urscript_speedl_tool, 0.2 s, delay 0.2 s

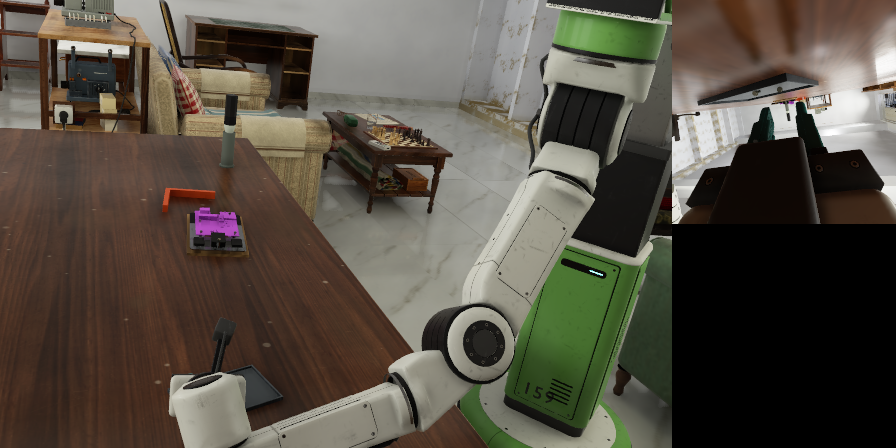R -114 587 808, -16 47 87, -98 0 -18, 31. Base. Camera 629, 5 36 93, 99 -13 0

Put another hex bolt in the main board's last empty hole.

speedl(in_tool([0.024, 0.000, 0.011, 0.00, 0.00, 0.00]), a=5)
rq_move(222)
set_base([0.000, 0.000, 0.00])
